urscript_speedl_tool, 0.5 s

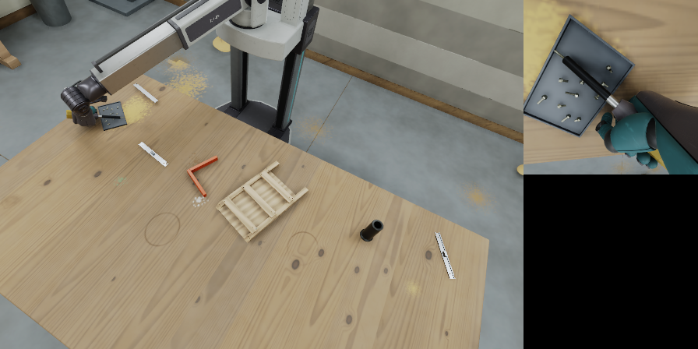R -670 916 873, -39 39 83, -4 90 -44, 0, tips 36 65 102, 19 32 74, 5 28 74, -8 26 68, -20 27 68. Base. Camera 943, 6 84 54, 100 -7 0

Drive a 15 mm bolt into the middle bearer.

speedl(in_tool([0.000, -0.004, -0.002, 0.00, 0.00, 0.00]), a=5)
rq_move(255)
set_thumb([0.000, 0.000, 0.000])
set_index([0.000, 0.000, 0.000])
set_middle([0.000, 0.000, 0.000])
set_ring([-0.001, -0.002, -0.002])
set_little([0.000, 0.000, 0.000])
set_base([0.000, 0.000, 0.000])
